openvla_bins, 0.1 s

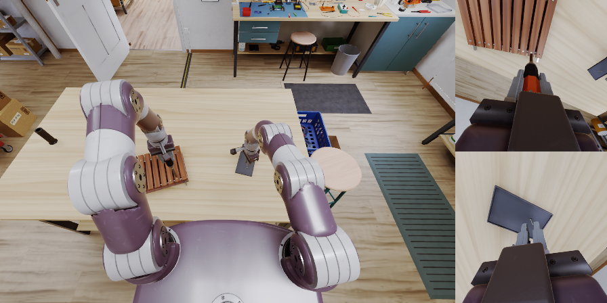R 112 59 1034, 0 56 83, 39 77 -51, 12. L -263 29 846, 0 56 83, 95 -26 18, 31. Base. Camera 1720, 0 -55 -83

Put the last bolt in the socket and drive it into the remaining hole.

128 128 128 128 128 128 33 128 128 128 128 128 128 0 128 128 128
